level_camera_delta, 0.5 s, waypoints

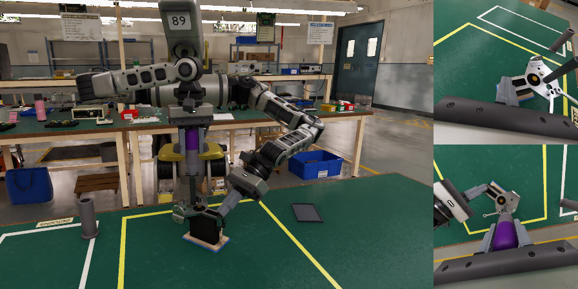R -68 224 723, 0 100 0, -96 0 -28, 36. L 14 370 658, -68 60 -43, -53 0 85, 0. Base. Camera 1234, 0 28 96, 100 1 0

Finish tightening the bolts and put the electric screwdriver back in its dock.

R496486490500500500490 L500510501502500498500 B500500500
